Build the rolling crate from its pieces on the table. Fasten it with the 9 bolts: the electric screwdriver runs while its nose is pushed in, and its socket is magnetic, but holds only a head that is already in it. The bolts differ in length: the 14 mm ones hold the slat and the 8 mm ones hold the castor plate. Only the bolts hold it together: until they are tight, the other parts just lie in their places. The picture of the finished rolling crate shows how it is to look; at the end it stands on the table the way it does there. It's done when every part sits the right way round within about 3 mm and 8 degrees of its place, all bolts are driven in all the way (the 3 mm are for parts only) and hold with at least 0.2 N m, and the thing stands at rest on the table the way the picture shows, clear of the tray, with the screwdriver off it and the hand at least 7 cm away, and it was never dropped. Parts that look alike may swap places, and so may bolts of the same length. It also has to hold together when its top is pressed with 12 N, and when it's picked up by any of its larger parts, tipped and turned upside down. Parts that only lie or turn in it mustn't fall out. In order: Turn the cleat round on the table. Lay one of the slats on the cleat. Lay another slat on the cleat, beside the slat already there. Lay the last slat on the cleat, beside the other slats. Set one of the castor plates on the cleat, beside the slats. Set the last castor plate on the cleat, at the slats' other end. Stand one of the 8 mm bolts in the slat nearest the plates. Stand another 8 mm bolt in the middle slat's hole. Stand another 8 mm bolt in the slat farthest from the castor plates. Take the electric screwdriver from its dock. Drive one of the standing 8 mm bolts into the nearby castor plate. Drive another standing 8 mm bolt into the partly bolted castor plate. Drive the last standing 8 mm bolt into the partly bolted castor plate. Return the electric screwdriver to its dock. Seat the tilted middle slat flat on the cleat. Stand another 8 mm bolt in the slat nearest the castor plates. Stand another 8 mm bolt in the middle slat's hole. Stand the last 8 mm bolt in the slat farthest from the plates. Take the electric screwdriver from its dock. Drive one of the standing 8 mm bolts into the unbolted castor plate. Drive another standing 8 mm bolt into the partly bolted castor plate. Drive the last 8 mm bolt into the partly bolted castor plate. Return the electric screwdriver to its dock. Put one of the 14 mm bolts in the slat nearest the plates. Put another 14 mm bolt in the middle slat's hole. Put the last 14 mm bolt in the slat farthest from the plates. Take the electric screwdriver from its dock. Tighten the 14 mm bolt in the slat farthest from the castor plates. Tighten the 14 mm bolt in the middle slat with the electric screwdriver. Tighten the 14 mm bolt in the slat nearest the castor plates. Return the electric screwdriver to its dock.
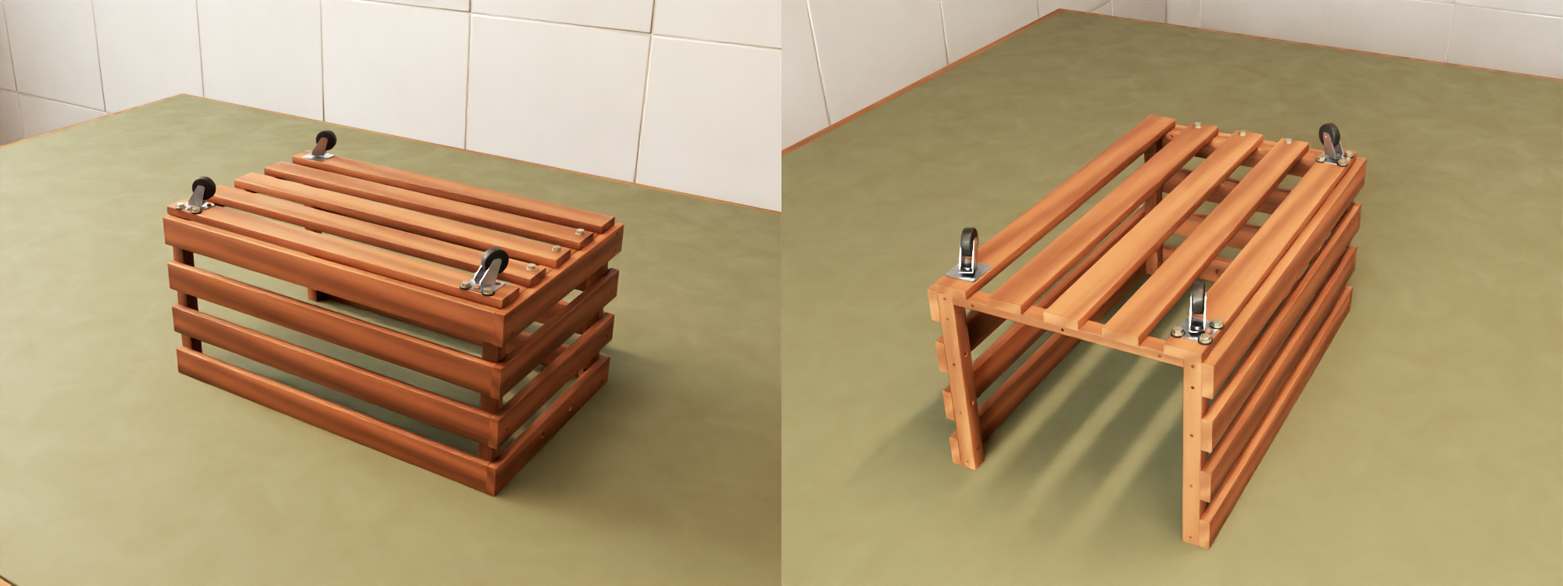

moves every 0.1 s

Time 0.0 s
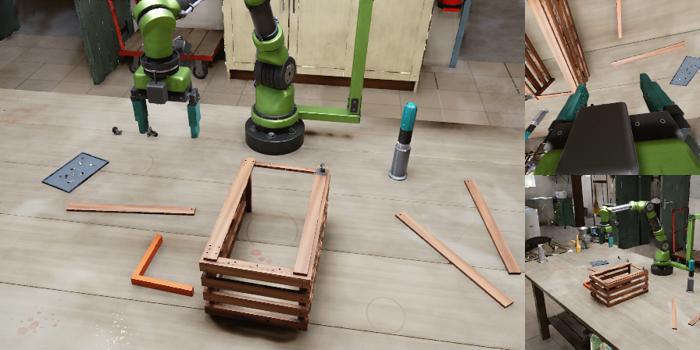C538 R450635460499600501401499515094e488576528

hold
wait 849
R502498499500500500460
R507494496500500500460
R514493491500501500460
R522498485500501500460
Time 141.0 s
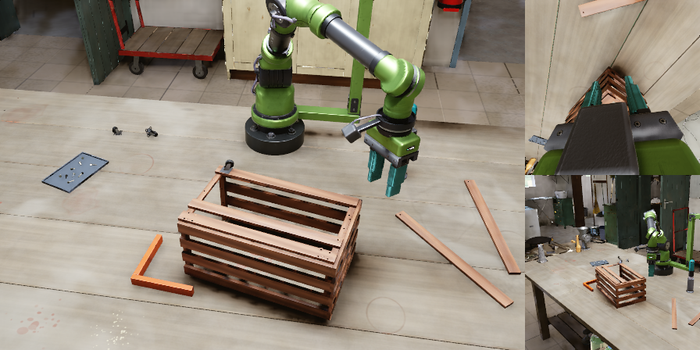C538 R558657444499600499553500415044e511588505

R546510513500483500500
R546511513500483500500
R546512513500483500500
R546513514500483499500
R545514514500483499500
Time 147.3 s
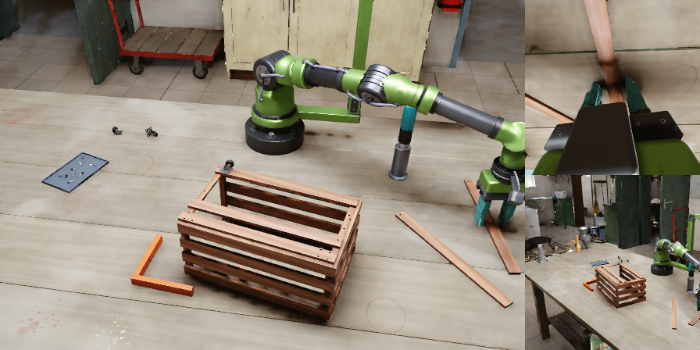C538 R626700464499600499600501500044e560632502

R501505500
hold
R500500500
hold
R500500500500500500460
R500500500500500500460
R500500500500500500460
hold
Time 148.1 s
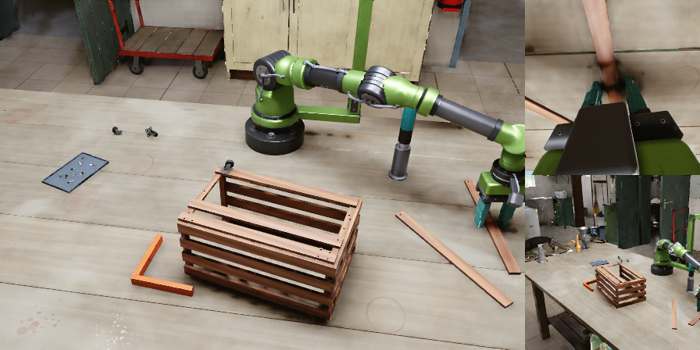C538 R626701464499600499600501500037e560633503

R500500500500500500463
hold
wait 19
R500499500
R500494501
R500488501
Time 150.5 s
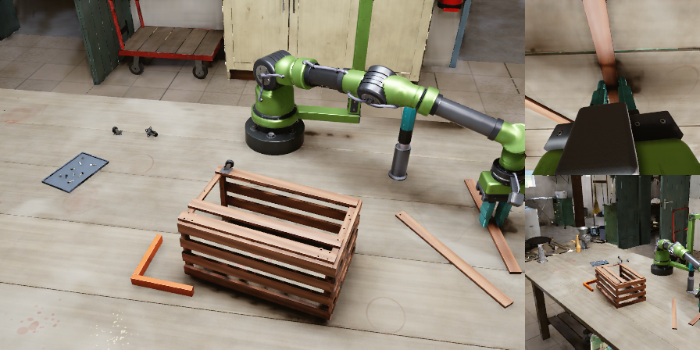C538 R626700464499600499600501500023e560633503

R499482501500501500500
R497477500500502500500
R492470499500505500500
R487465498500509500500
R478462495500513500500e476468493
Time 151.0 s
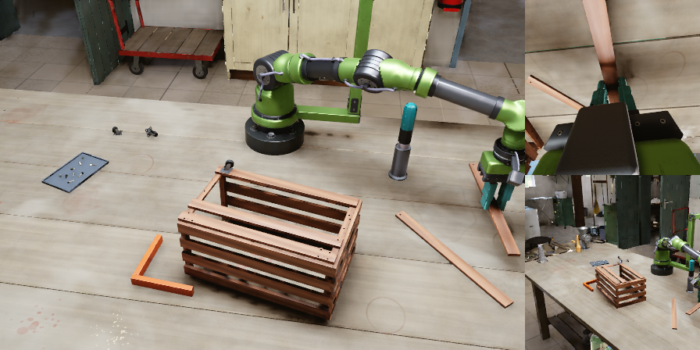C538 R623686464500600499600500492023e556622502

R470462493501517500500
R464466491501518500500
R461472491500518500500
R459476491500518500500
R457478491501518500500
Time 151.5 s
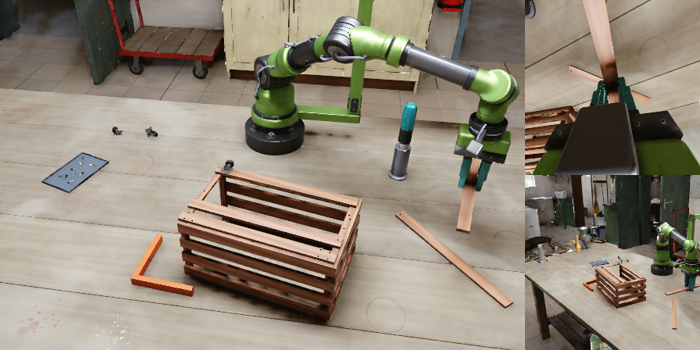C538 R603668459501600499591499459023e537603500

R456480490501518501500
R456482490500518501500
R454485490500518500500
R452487491500518500500
R452489491501518500500
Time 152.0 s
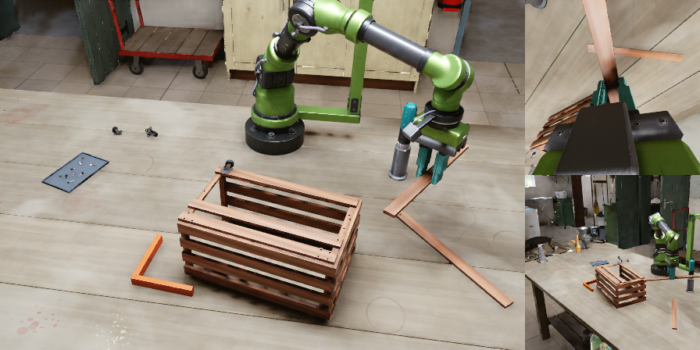C538 R578659453500600499571499430023e519590504

R453492490501518500500
R453493490500518500500
R453493490500518501500
R453495489501518501500
R453496489501518500500
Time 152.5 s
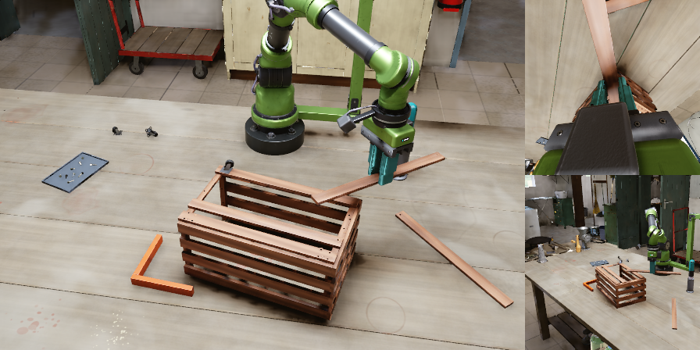C538 R552655447500600499543500410023e507584510

R453496489500518500500
R455498489500518500500
R456500490500518500500
R456501491500518500500
R457502491500518500500
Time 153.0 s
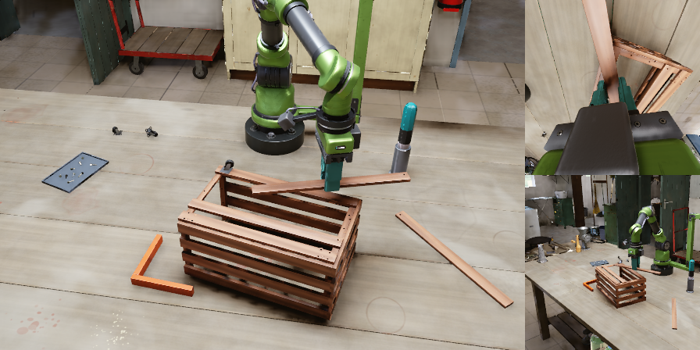C538 R526654441501600499509499400023e499581513

R458502492500518501500
R460503492500518500500
R463504493500518500500
R468506494501516500500
R475507494501514500500
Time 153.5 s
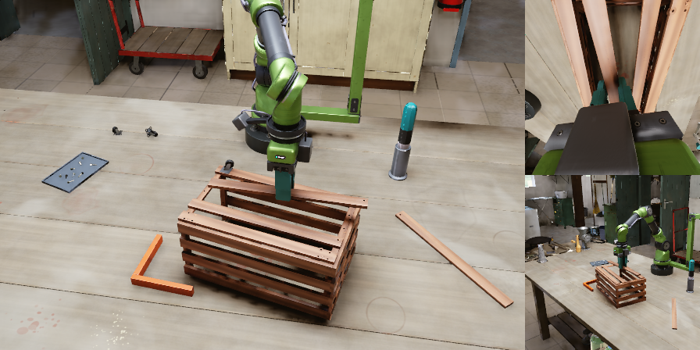C538 R505656437500600500475500403023e494583512

R483510495500511500500
R491513497499507500500
R495512499500504500500
R498508500
R500504500
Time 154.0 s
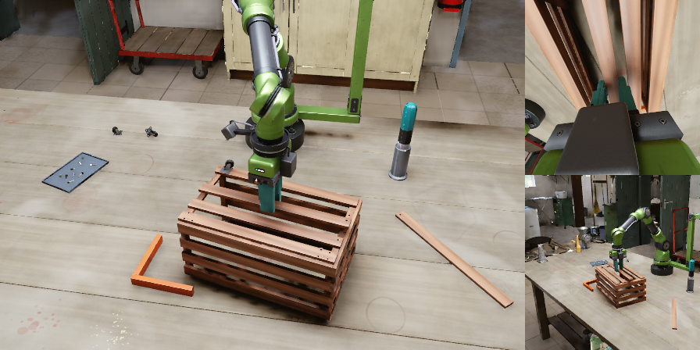C538 R500662435501600500463500407023e492584510

hold
hold
hold
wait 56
R500501501
R498503501500500501500
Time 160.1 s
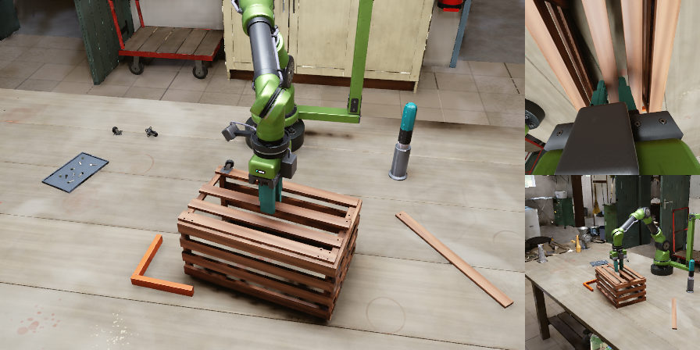C538 R500663435500600500463500407023e492584510

R497504501e496501499
R498504501
R498503500
R500502500
R500502500
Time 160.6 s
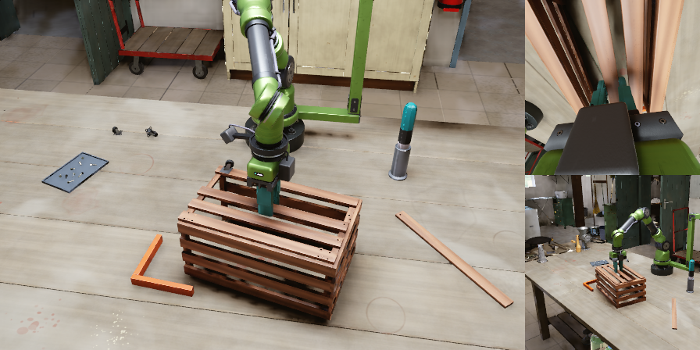C538 R499664436500600500463500407023e491585510

R500502500
R500502500
R500502500
R500502500
R500502500
R500502500500500500500
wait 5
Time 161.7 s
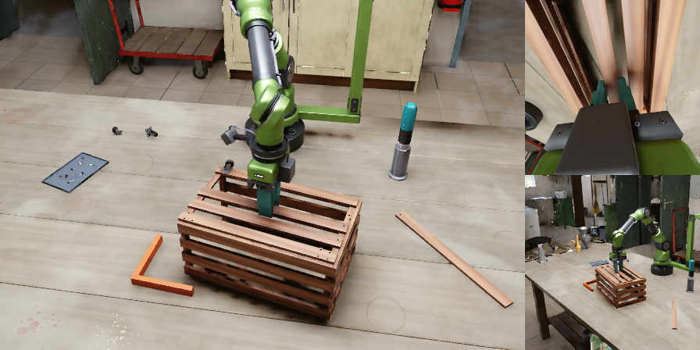C538 R499665435500600500463500407023e491585510

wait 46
R500502500500500500514
R500502500500500500505
hold
hold
hold
hold
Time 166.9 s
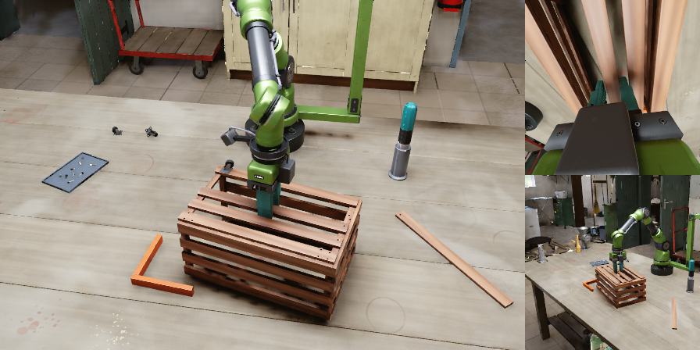C538 R499666435500600500463500407028e491585509

hold
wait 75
R500498500
R501495500
R501492500
R501490500
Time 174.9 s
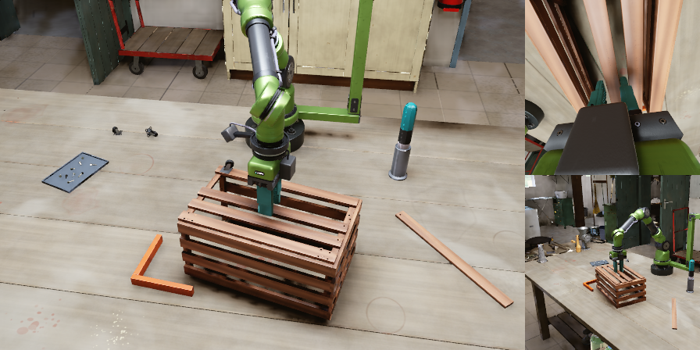C538 R499663436500600500463500407028e491585510

R503487500500501500500
R507484500500502500516
R516483500500504500500
R527484500500507500500
R537487500500508500500
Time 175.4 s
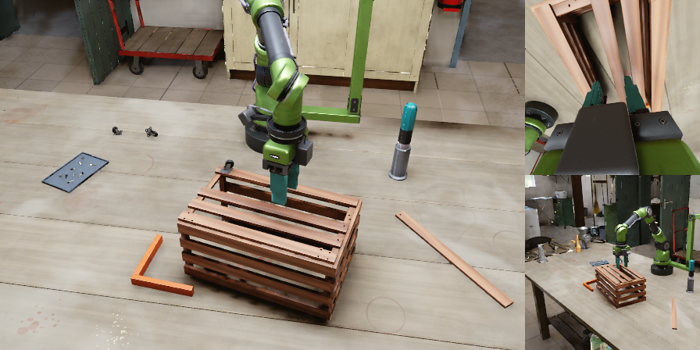C538 R509654436499600500455500411044e495583511

R546490502500509500500
R550493502500509500500
R549496502500509500500
R548500501500509500500
R548504500501508500500
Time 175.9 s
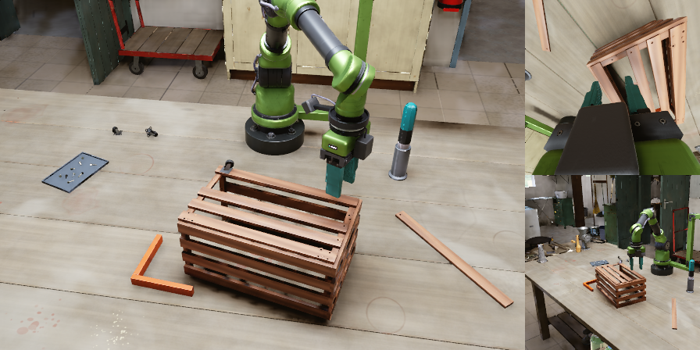C538 R536652437499600500440499420044e505584509

R548506499500508500500
R547508499500508500500
R548510500500508499500
R549513501500508499500
R548516501499507500500
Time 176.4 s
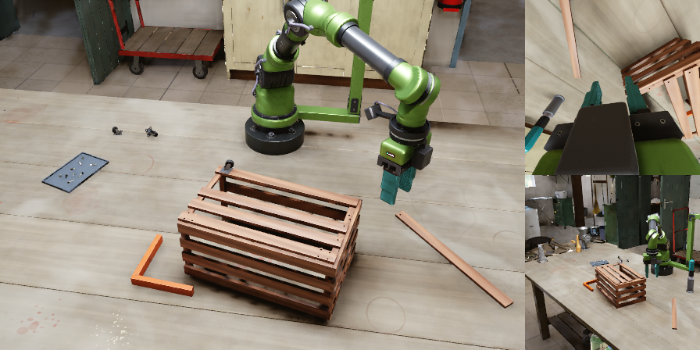C538 R563658437499600500429500430044e519592502

R546519501499507500500
R544522501500508500500
R542525502500508500500
R539529501499507499500
R535533500499507499500
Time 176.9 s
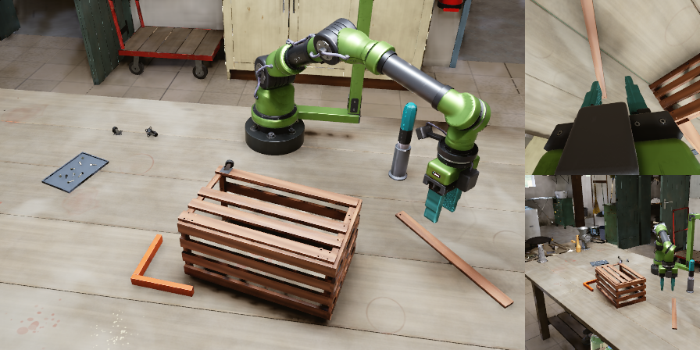C538 R586672438499600499419499441044e534604497

R529537501500506500500
R523539501500505500500
R516537501500504499500
R510532501499503499500
R505525500
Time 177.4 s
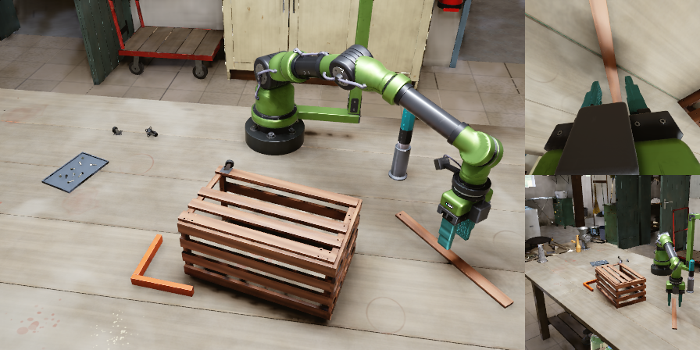C538 R596692439499600499415499448044e543617494

R502517500
R500509499500500500500
R500504500
hold
hold
hold
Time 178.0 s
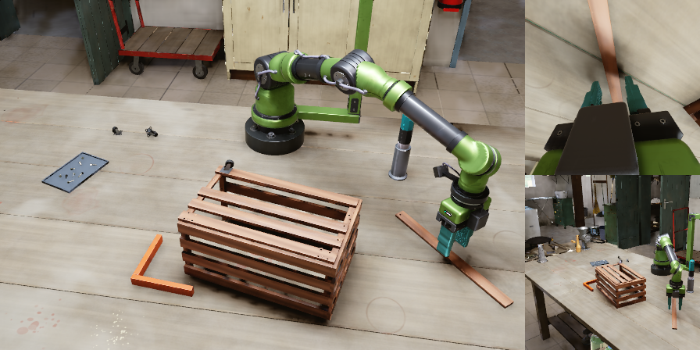C538 R596695439499600499415499448044e544620494

hold
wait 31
R500502500
R500506500
R500509500
R499510500
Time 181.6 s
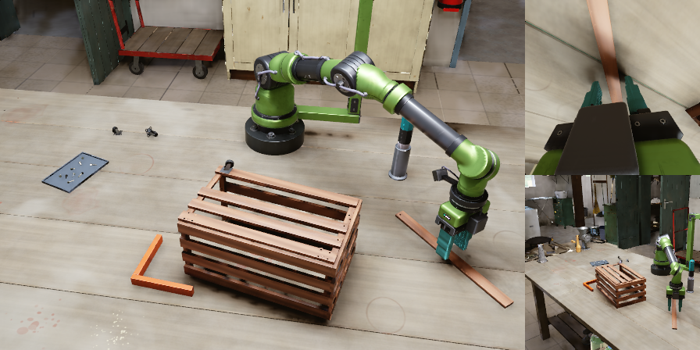C538 R596698439499600499415499448044e544621493

R499510500
R500508500
R500505501
R500502500
hold
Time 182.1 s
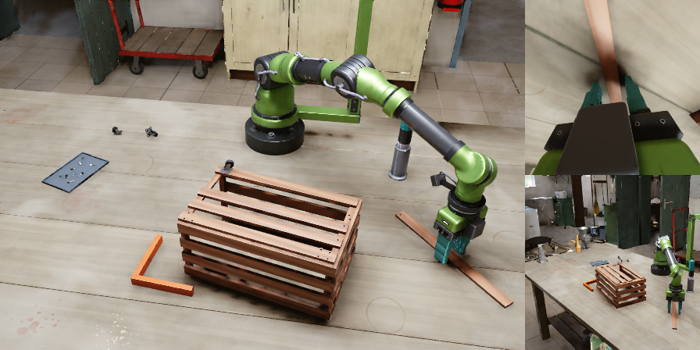C538 R596701439499600499415499448044e544622493

hold
R500500500500500500460
R500500500500500500460
R500500500500500500460
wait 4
R500500500500500500464
hold
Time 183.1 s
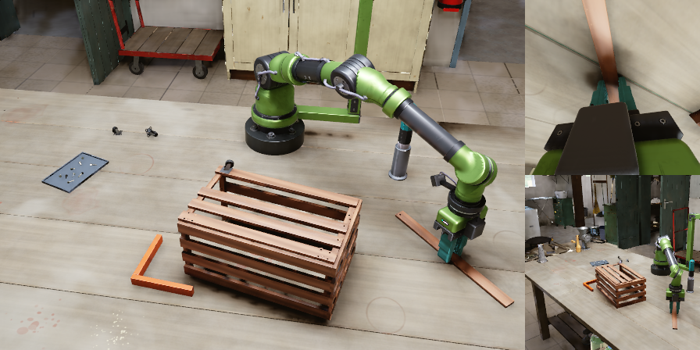C538 R596701439499600499415499448023e544622493

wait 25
R500499500
R500493500
R500486500
R498480500500502500500
R495475500500505500500
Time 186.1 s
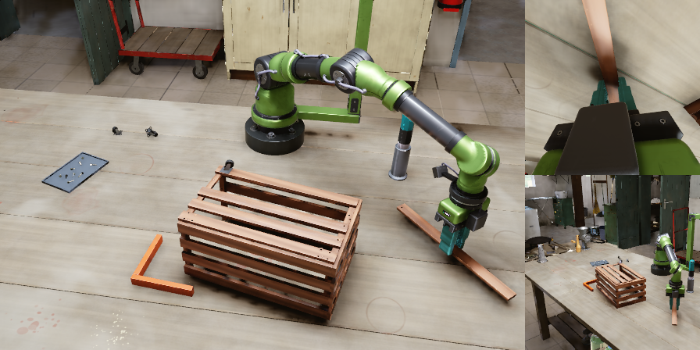C538 R595694439500600499413499450023e543619494

R490468500500512500500e489481503
R485462501500518500500
R478458502501523500500
R472457503501526500500
R467458503500526500500
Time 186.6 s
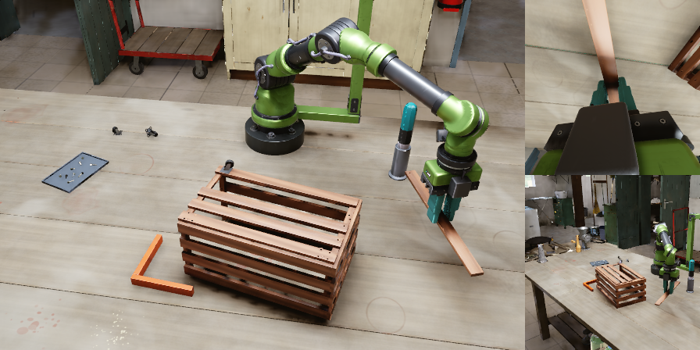C538 R584672440500600499401500488023e535604498

R464461503500526501500
R463463504501527500500
R461464504501528500500
R458465504501528501500
R456467503500529501500
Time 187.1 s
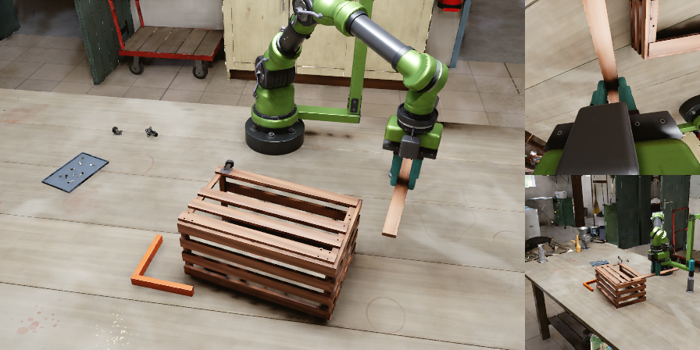C538 R561652442499600499409500540023e523589507

R457470503500529500500
R457474503500529500500
R456477503501529500500
R456480502501528500500
R457484502500528501500
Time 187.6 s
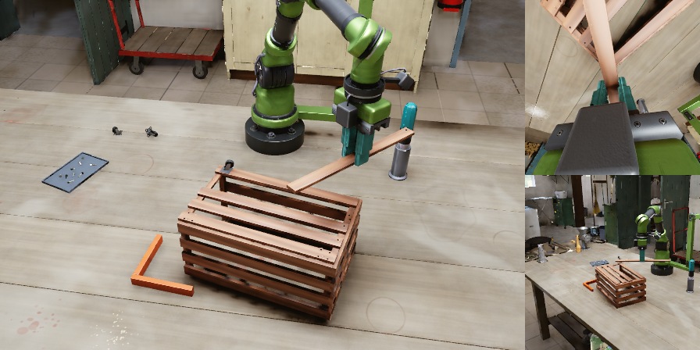C538 R539639443500600500440500580023e514580516

R458488502500529501500
R458492502500529500500
R459497503500529500500
R461505503500529500500
R463514502500529500500
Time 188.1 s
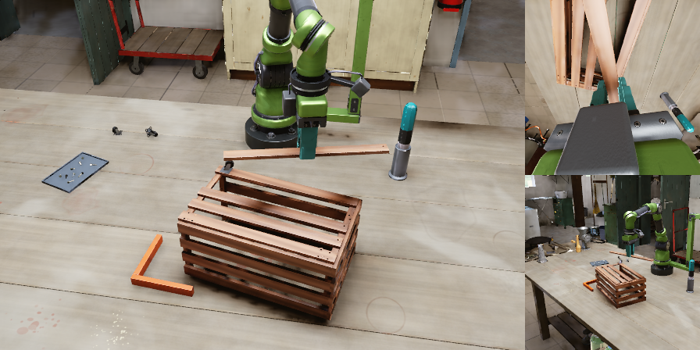C538 R514638444499600500498500600023e508577521

R466524502500528501500
R471532502500526501500
R481537501500520500500
R491538501500513500500
R496533501500507500500
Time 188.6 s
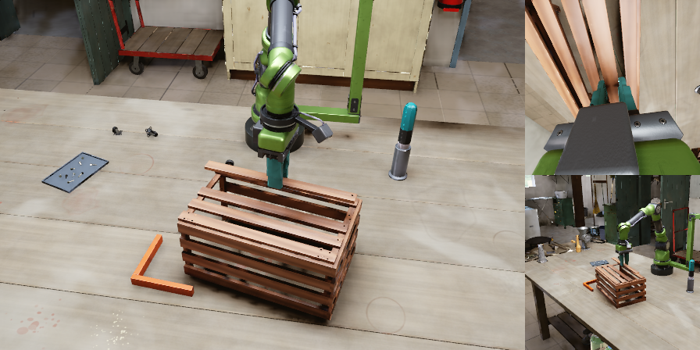C538 R503656445499600500535500593023e506578520

R499526500
R500516500
R501508500
R501503500
hold
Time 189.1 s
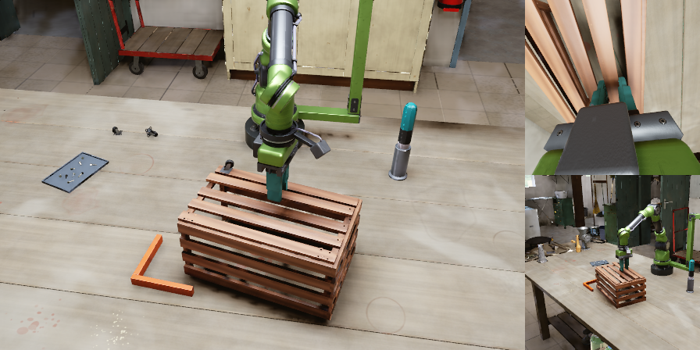C538 R503663445499600500536500593023e507579518

hold
R500500500
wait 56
R500501500
R500503500501501499500
R500503500
R500502500
R500502500
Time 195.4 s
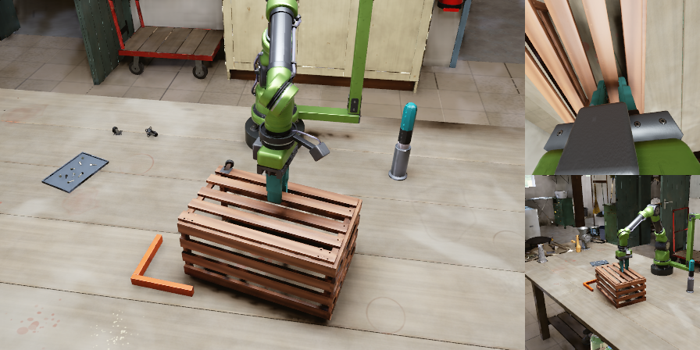C538 R503664445500600501537499593023e506579517

R500502500
R500502500
R500503500
hold
R500502500
hold
